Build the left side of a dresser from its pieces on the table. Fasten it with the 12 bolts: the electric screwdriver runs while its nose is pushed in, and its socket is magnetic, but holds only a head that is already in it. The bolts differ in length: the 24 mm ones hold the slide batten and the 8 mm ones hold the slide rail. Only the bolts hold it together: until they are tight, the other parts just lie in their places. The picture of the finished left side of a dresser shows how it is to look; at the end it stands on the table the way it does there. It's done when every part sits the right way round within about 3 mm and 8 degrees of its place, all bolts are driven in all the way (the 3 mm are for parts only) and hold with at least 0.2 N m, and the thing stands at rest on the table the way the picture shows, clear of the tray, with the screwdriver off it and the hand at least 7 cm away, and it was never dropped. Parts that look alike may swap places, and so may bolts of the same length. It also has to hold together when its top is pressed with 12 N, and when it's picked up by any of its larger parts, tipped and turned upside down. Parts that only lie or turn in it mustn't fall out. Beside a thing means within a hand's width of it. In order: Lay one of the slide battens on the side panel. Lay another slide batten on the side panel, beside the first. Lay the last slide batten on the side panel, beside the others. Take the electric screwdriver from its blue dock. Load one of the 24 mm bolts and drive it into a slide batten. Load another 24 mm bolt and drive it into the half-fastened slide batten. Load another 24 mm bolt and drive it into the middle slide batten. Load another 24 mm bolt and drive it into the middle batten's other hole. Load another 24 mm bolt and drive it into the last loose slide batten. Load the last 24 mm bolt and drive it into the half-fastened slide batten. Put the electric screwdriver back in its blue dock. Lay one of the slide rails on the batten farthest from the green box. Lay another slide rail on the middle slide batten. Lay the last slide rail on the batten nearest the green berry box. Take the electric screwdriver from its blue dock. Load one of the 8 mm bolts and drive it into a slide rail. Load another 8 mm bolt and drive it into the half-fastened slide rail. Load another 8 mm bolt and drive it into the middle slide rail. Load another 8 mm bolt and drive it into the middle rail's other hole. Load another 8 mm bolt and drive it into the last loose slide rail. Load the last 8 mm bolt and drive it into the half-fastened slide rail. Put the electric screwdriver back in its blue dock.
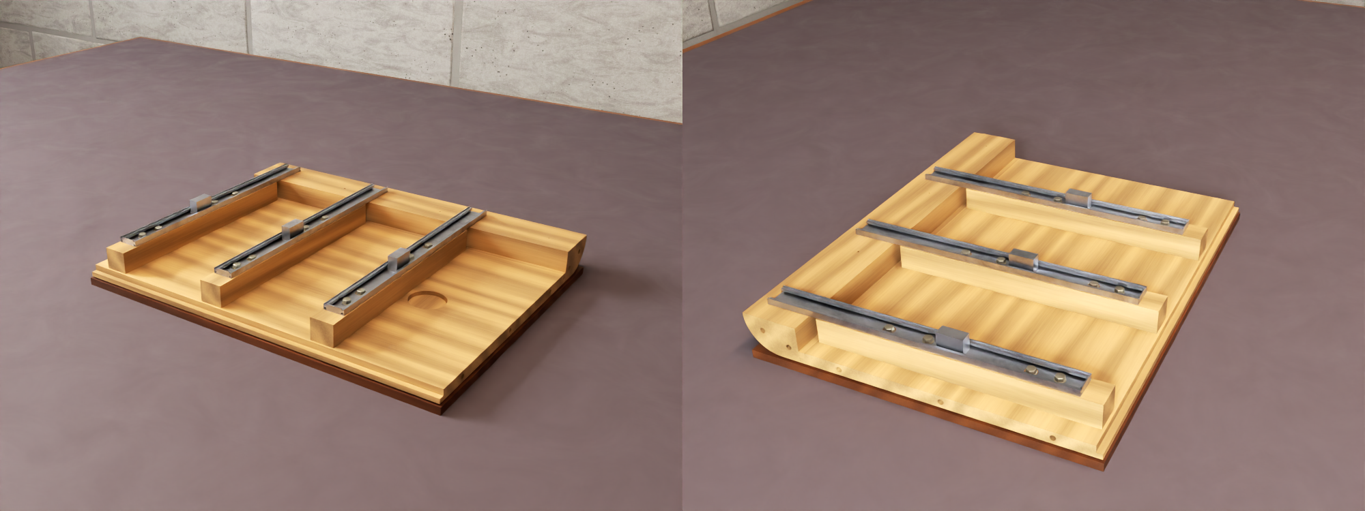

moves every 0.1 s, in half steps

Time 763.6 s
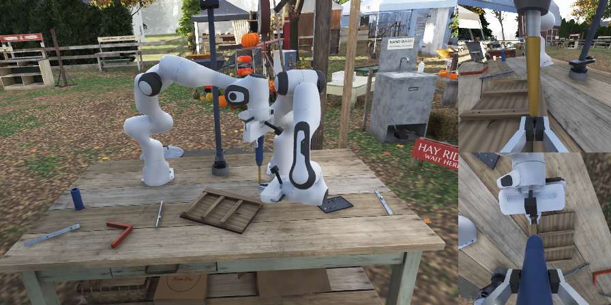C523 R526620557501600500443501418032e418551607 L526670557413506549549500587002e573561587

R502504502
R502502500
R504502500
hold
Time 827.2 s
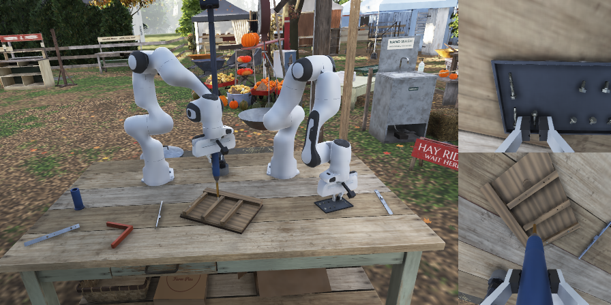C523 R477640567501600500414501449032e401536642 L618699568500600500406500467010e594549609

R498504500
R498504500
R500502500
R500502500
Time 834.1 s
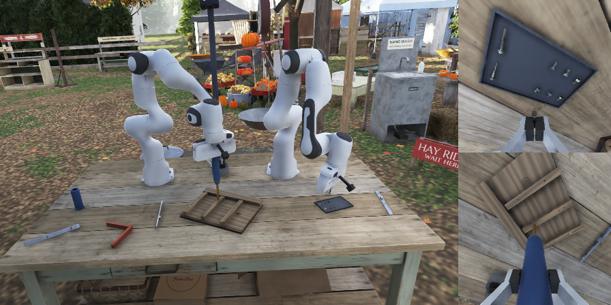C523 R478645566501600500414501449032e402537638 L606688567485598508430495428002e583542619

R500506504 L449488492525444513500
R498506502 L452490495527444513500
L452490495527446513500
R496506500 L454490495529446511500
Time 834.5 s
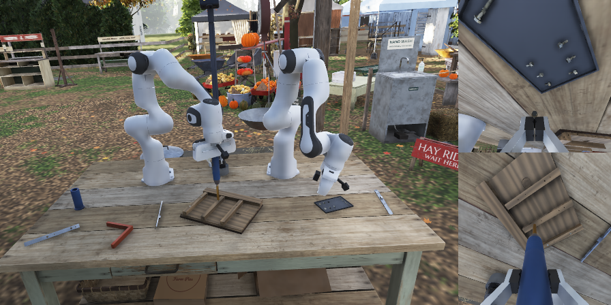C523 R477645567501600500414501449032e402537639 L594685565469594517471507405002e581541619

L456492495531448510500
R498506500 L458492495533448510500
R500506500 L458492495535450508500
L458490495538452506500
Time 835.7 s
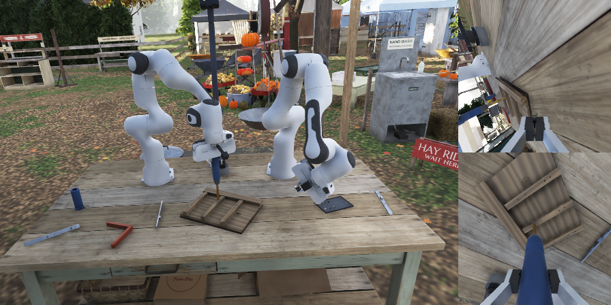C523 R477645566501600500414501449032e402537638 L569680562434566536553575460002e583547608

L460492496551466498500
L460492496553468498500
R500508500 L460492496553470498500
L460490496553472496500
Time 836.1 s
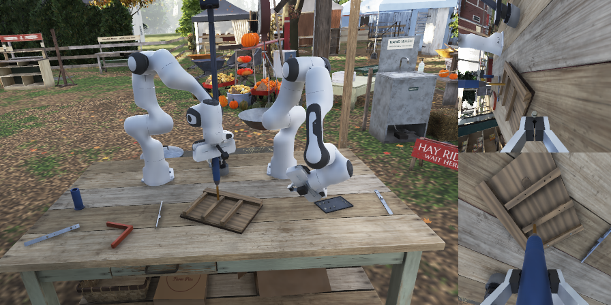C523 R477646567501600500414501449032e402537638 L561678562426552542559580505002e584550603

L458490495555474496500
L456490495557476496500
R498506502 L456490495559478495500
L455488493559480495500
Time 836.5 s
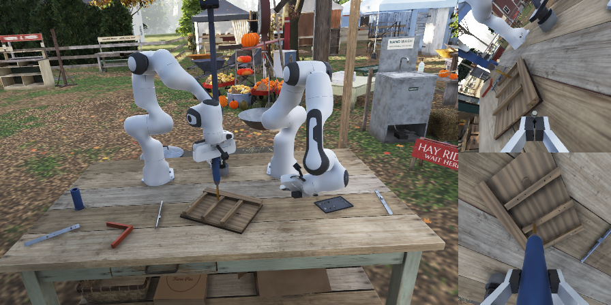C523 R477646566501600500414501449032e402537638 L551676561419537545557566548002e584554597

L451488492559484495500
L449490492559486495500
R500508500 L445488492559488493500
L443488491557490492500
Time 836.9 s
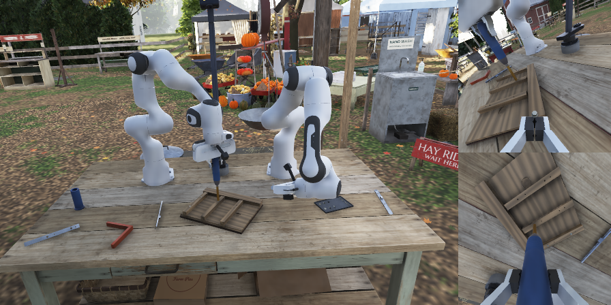C523 R477646566501600500414501449032e402537638 L539673559414518548552529580002e583558592

L441486491551492494500
L444488494543494497500
R500506502 L454490495526498499500
L468494496510500499500
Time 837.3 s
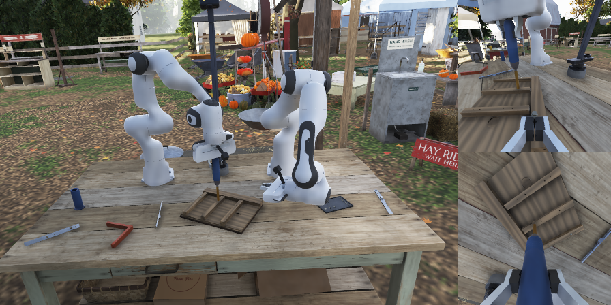C523 R477646566501600500414501449032e402537638 L527670558413506549549501587002e580562588

L484496496
L496500500500498500500
R498508500 L500500500
hold
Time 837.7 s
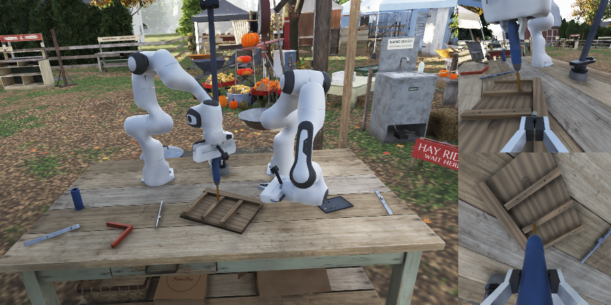C523 R477646567501600500414501449032e402537638 L525670557413506549549500587002e579562588

hold
hold
hold
hold
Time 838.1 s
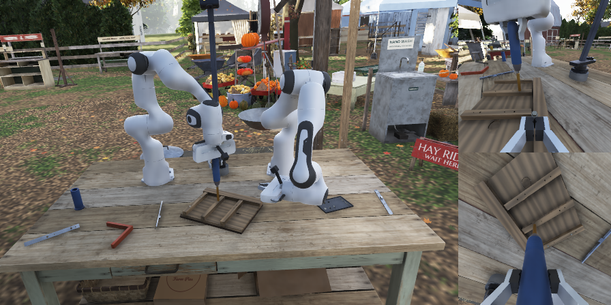C523 R477646566501600500414501449032e402537637 L525669557413506549549500587002e579561588

hold
hold
R500508502
hold
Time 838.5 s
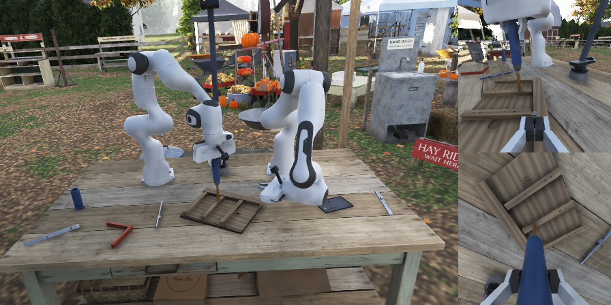C523 R477647566501600500414501448032e402537637 L525669557413506549549500587002e579561588

hold
hold
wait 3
R498504502
R500498500
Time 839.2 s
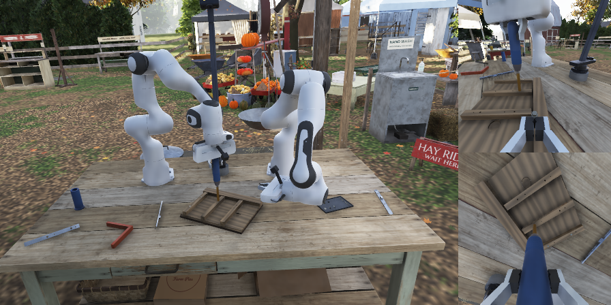C523 R477646566501600500414501449032e402537638 L525669557413506549549500587002e579561588

R500494500
R500496500
hold
R500502500
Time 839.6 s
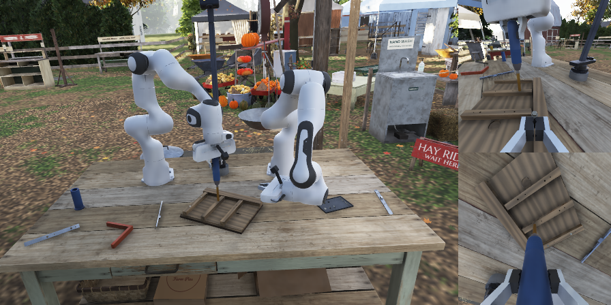C523 R477646566501600500414501449032e402537638 L525669557413506549549500587002e579561588

R500506502
R500508502
R500508502
R500508500
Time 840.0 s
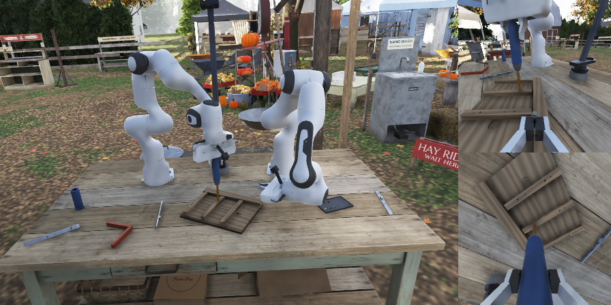C523 R478646567501600499414501449032e402537638 L525669557413506549549500587002e579561588

R498508500
R498508502
R498508502
hold
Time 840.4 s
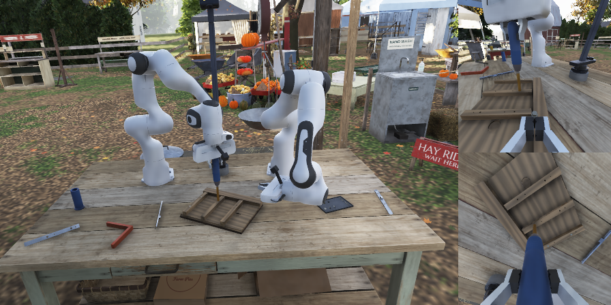C523 R477647567501600500414501449032e402537637 L525669557413506549549500587002e579561588

hold
hold
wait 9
R500506502
R500498502
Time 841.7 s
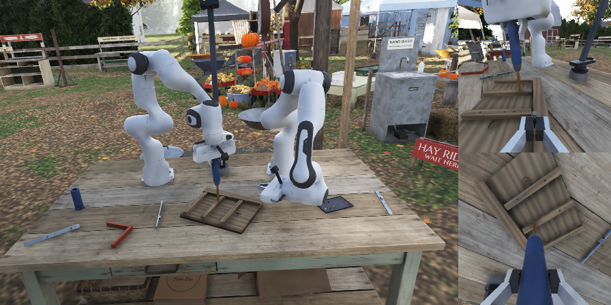C523 R477647567501600500414501449032e402537637 L525669557413506549549500587002e579561588

R500486502
R500476502
R502460500
R517436496
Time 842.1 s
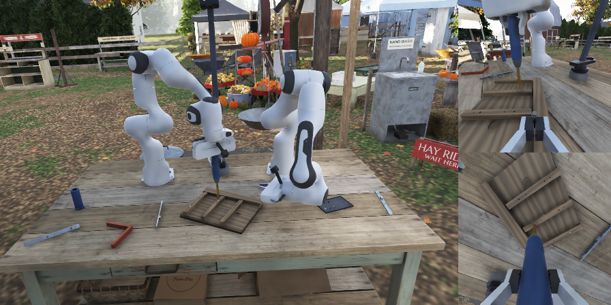C523 R477642567501600500414501449032e402536641 L525669557413506549549500587002e579562588

R535420490
R562424487
R582436483
R593446482
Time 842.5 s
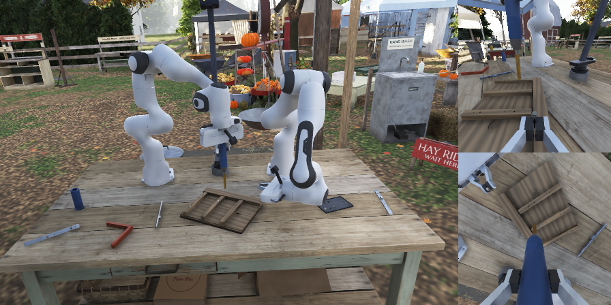C523 R489627564501600499414500449032e402537638 L525669557413506549549500587002e579561588

R595450483
R597454481
R597456479
R597460479e535542407
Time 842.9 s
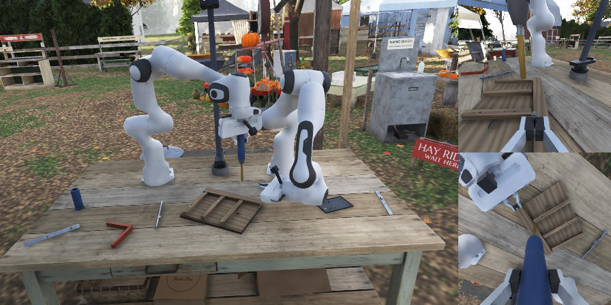C523 R510617560500600500414500449032e408542620 L525669557413506549549500587002e579561588

R591468480
R572492484
R549516489
R525528493
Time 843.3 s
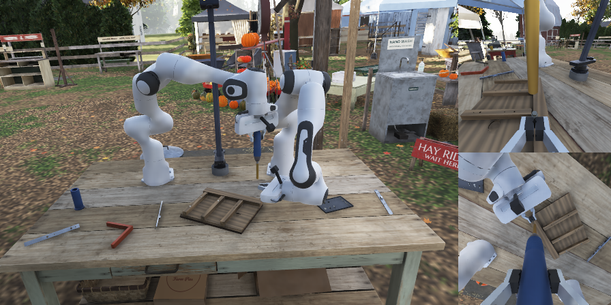C523 R525615557500600500414500449032e416550606 L525669557413506549549500587002e579561588

R508524497
R502512500
R498506500
R498502500
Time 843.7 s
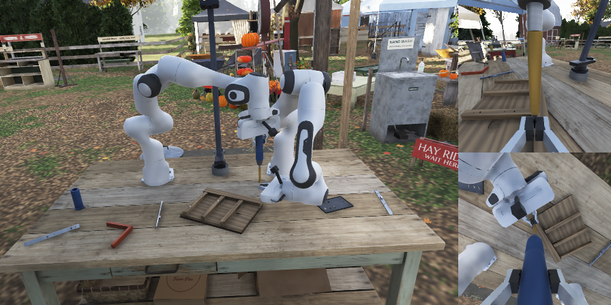C523 R526619556501600500414501449032e417552605 L526669557413506549549500587002e579561588

R500502500
hold
R500502500
hold
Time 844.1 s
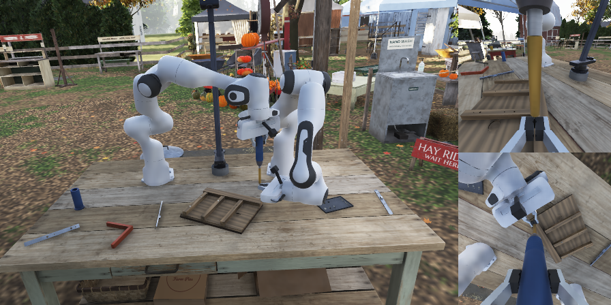C523 R526619556501600500414501449032e417552605 L525669557413506549549500587002e579561588

hold
R500500498
hold
hold
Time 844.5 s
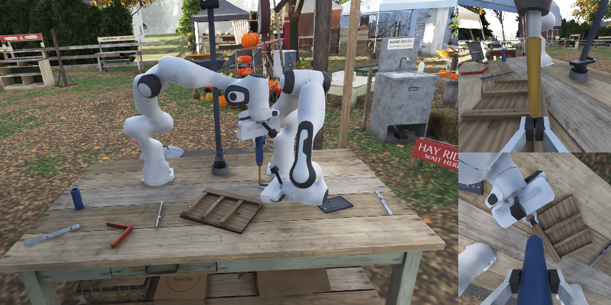C523 R526620556501600500414501449032e417552604 L525670557413506549549500587002e579562588

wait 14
R498500502
R496500504
hold
R498500502
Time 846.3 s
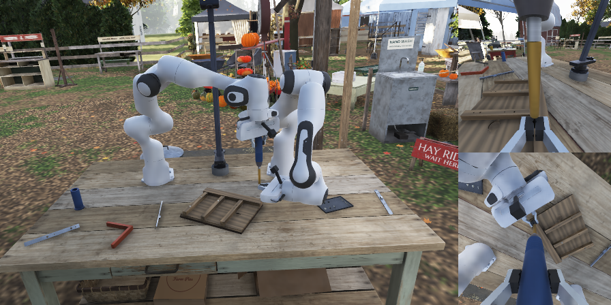C523 R526620557502600500414501449032e416551605 L525669557413506549549500587002e579561588

R500498500502500502500
R502498500
R504498498
hold
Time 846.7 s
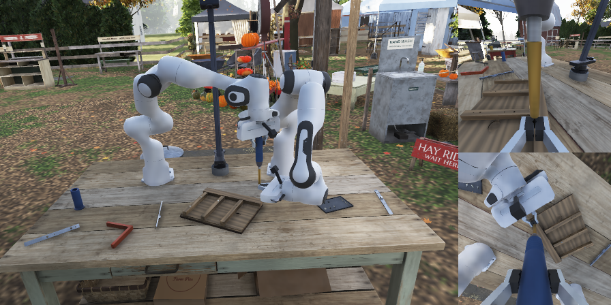C523 R526620556501600500414501449032e417552605 L525669557413506549549500587002e579561588

hold
R498498500
hold
hold
hold
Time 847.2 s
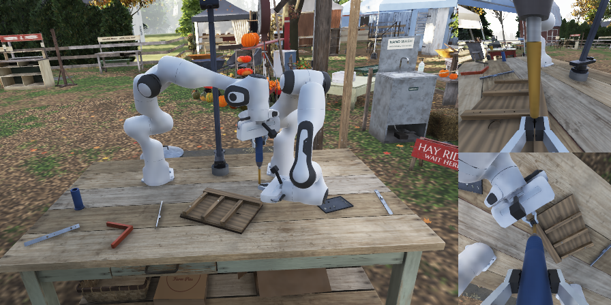C523 R526620556501600500414501449032e417552605 L525669557413506549549500587002e579561588

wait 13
R500504500
R500510500
R500512500
R500512500
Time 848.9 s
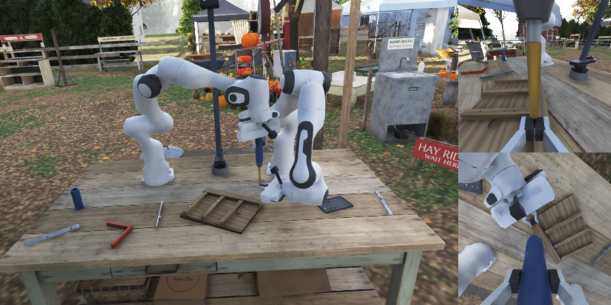C523 R526621556501600500414501449032e417552604 L526670557413506549549500587002e579562588

hold
R498510500
hold
R500508502
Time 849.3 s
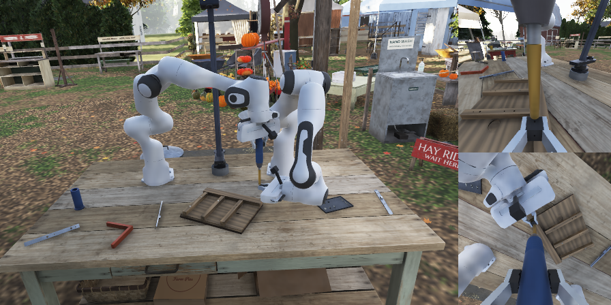C523 R526622556501600500414501449031e417552604 L525670557413506549549500587000e579562588

hold
R500510500
hold
hold
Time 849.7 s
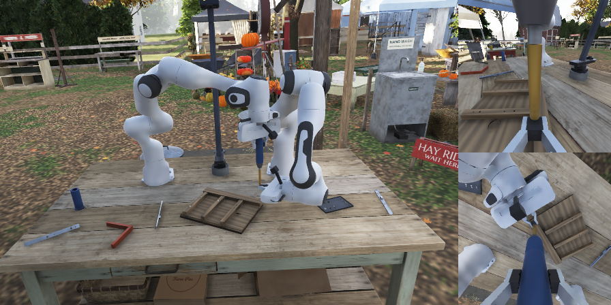C523 R526622556501600500414501449031e417552604 L525670557413506549549500587000e579562587

R498506500 L500496500
R498498500
hold
R500502502
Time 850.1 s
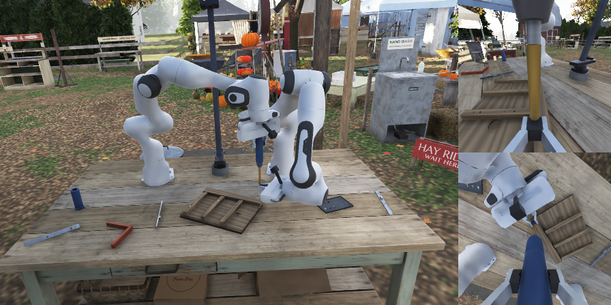C523 R526621556501600500414501449032e417552604 L525670557413506549549500587000e579562588

hold
hold
hold
hold
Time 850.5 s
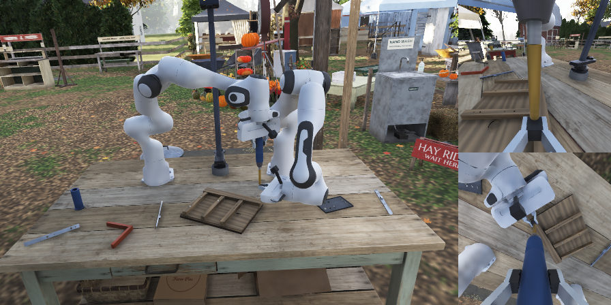C523 R526621556501600500414501449032e417552604 L526670557413506549549500587000e579562588

hold
hold
hold
R500504500500500500500
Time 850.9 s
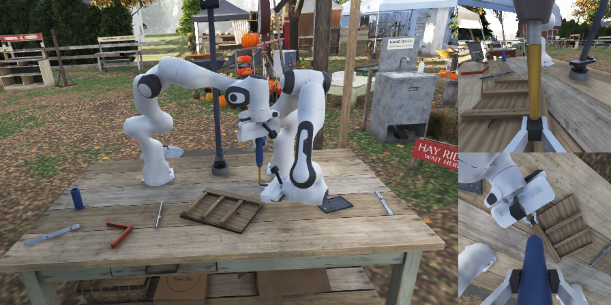C523 R526621556501600500414501449032e417552604 L526670557413506549549500587000e579562588

hold
hold
hold
hold
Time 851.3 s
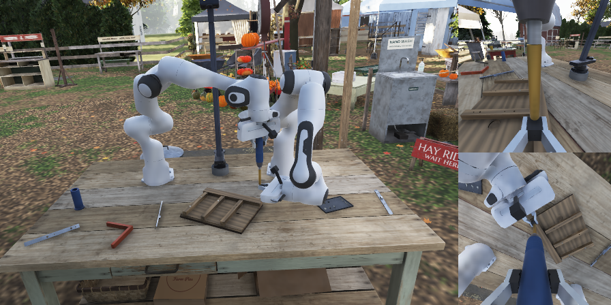C523 R526621556501600500414501449032e417552604 L526670557413506549549500587000e579562588

hold
hold
hold
hold
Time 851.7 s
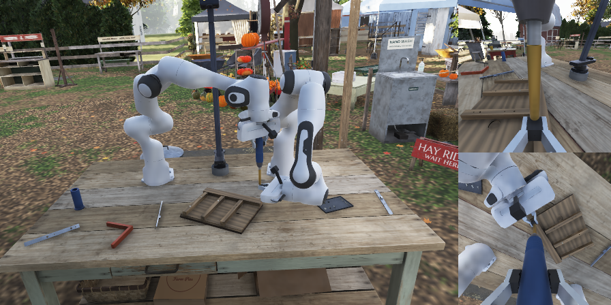C523 R526621556501600500414501449032e417552604 L526670557413506549549500587000e579562588

hold
hold
hold
hold
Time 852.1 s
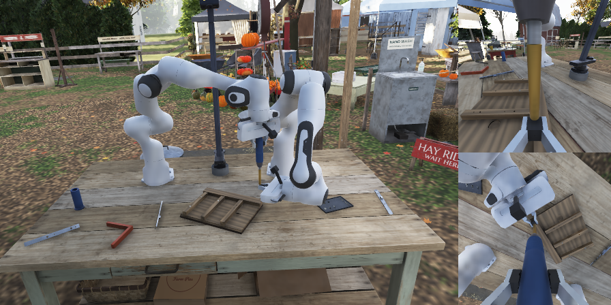C523 R526621556501600500414501449032e417552604 L526670557413506549549500587000e579562588

hold
hold
R500502500 L500498500500500500514
hold
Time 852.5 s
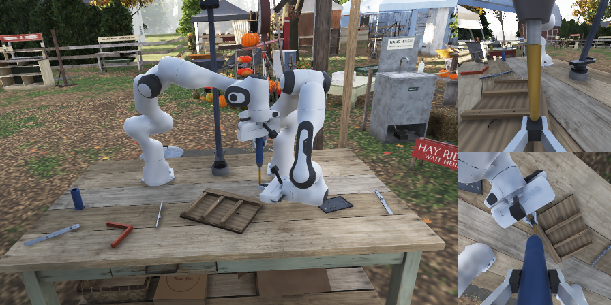C523 R526621556501600500414501449032e417552604 L526670557413506549549500587005e579562588

hold
hold
R500496500
hold
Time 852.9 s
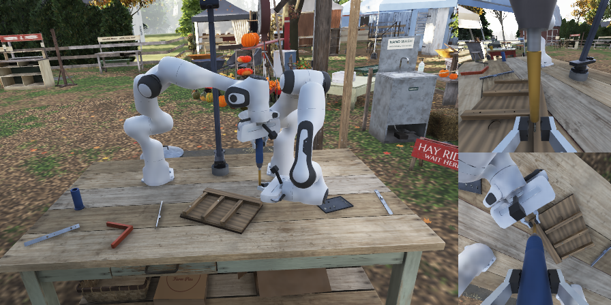C523 R526621556501600500414501449032e417552604 L525669557413506549549500587014e579561588

hold
R500496500
L509500495
R500494500 L523498489
R492492503 L550500484496500496500
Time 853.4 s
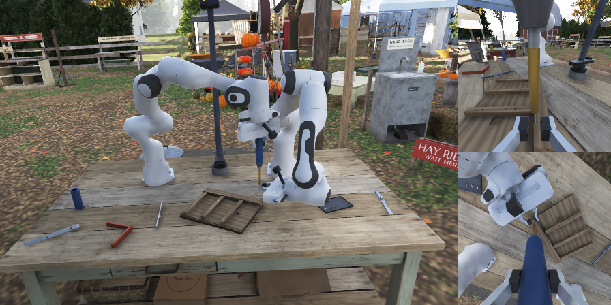C523 R526621556501600500414501449032e417552604 L529669556413506549549500587014e580562588

R479490508 L576506482487502490500
R457494507 L594510485476504481496
R436500501 L601514493469506474500
R419506491 L602516502461508469500
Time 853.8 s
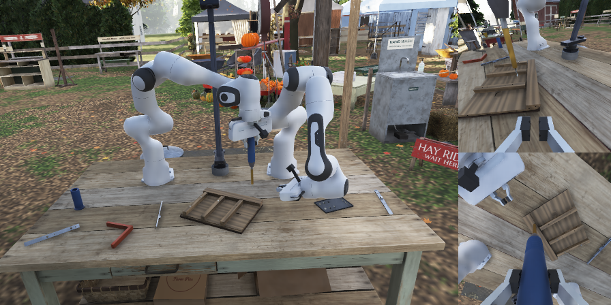C523 R516621557502600500414501449032e411547610 L549672553417528548552509585010e583558592

R409510484 L606520506458510465500
R404514479 L604520508454514461500
R404514477 L602520509454518459500
R406516477 L600520509455520457500
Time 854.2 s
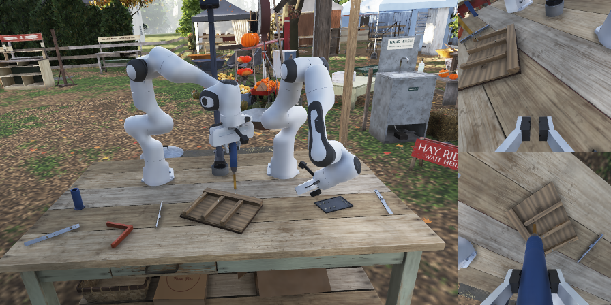C523 R498624553502600500414502449032e404540622 L568676555431559542562519576010e582550602

R406516477 L600520509457522457500
R404516477498500500500 L600518507459524455500
R404516477 L602518507461526453500
R414524478 L604518508463526452500
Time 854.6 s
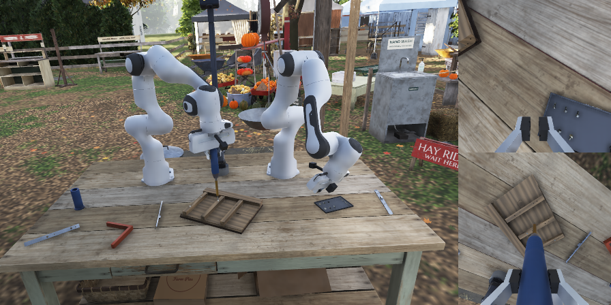C523 R475628548502600499414502449032e401537633 L593680557464589527581516556010e579544612

R428532482 L606520508465528452500
R451534488 L606520508469528454500
R476532495 L606520510473526455500
R496522500 L600524509478522461500
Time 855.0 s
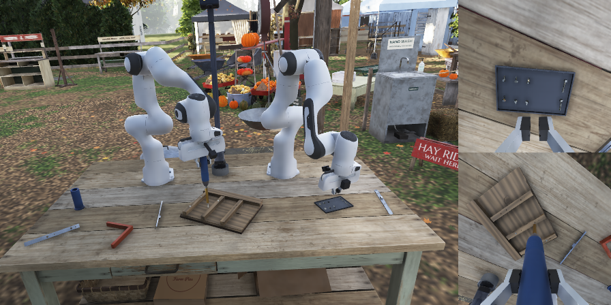C523 R466636545502600499414501449032e400537634 L616684558498599511593498538010e581542615

R500510500 L588532508483518468500
L564536505488512479500
L532534504493506487500
L512526501
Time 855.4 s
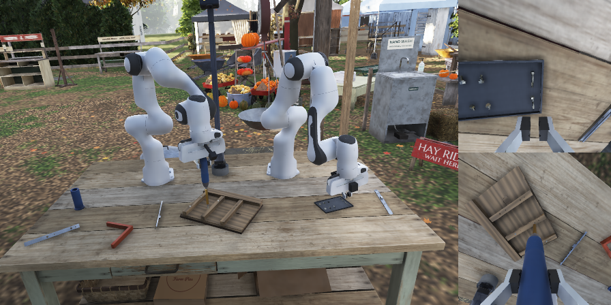C523 R467636545502600499414501449032e400537633 L627691559512599504594488531010e585547609

hold
L500504500
hold
hold
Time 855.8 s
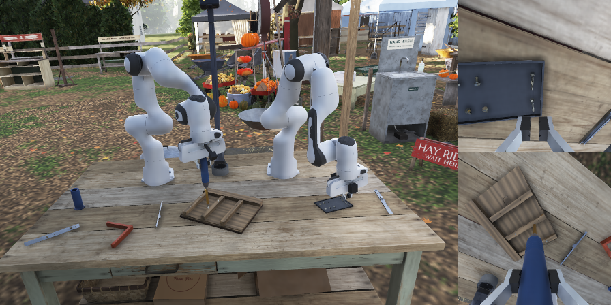C523 R467636545502600499414501449032e400537633 L627692559512599503594487531010e585548607

hold
hold
hold
hold
hold
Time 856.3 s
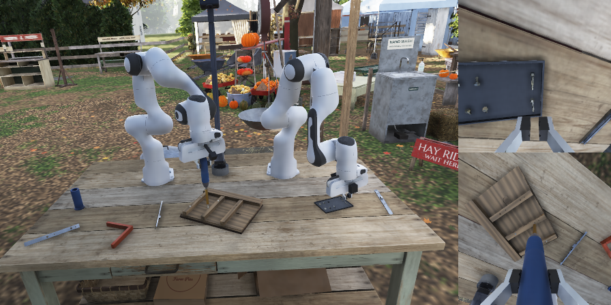C523 R467636545502600499414501449032e400537633 L627692559512599503594487531010e585548607

hold
hold
hold
hold
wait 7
